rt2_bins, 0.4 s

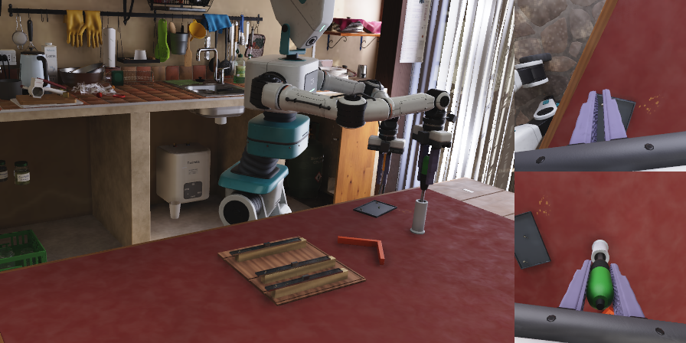R 578 -145 184, 0 0 -100, 68 -74 0, 30. L 425 103 81, 0 1 -100, 100 -4 0, 10. Base. Camera 569 -1942 702, -28 91 -29, 95 31 5

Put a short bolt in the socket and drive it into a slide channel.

0 127 127 160 128 128 128 214 134 68 113 128 128 128 236 128 128 128
